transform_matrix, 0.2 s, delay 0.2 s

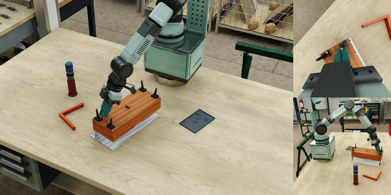R 583 -50 147, 34 -23 -91, -55 -83 0, 6. Camera 1664 733 1239, -70 -38 -61, -47 88 0
matrix: 0.761 -0.550 0.343 0.583 -0.502 -0.835 -0.225 -0.050 0.411 -0.001 -0.912 0.147; gripper: 0.006

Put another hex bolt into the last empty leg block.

matrix: 0.761 -0.551 0.343 0.583 -0.502 -0.835 -0.226 -0.050 0.410 -0.001 -0.912 0.145; gripper: 0.000
